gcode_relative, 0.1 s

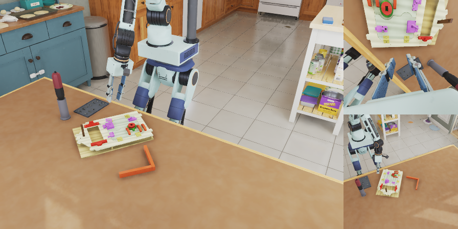R 490 67 112, 14 -21 -97, 95 -25 19, 40. Base. Camera 1338 923 773, -71 -46 -54, -54 84 0

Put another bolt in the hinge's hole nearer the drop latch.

G91 G1 X0.7 Y-9.4 Z-0.2 A-4.0 B0.6 C0.9 S40.3
